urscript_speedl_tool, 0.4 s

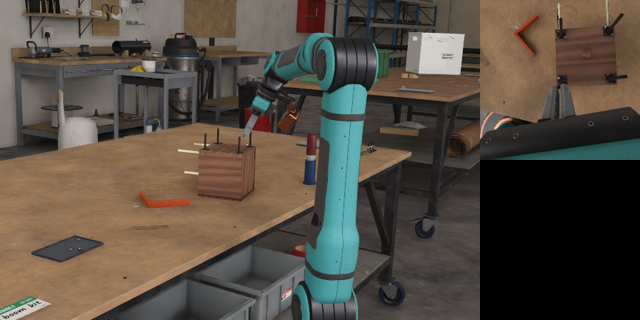R 33 329 1953, -42 90 9, 15 -3 99, 5. Base. Camera 555, 1 21 98, 100 -3 0

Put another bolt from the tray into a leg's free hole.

speedl(in_tool([-0.017, 0.011, 0.073, 0.02, -0.01, 0.08]), a=5)
rq_move(255)
set_base([0.000, 0.000, 0.000])
